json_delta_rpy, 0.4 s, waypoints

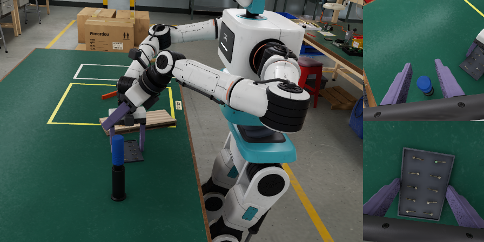R 472 7 12, 0 0 -100, -98 -22 0, 96. L 503 254 263, 58 -28 -76, -43 -90 0, 48. Base. Camera 421 1132 724, -11 -88 -46, -99 9 7

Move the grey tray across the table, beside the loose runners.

{"right": {"position": {"x": 0.0, "y": 0.0, "z": 35.0}, "grip": 0.67}, "left": {"position": {"x": 0.4, "y": 0.2, "z": 0.8}}, "base": {"forward": -0.4, "left": 0.0, "turn_left": 0.0}}
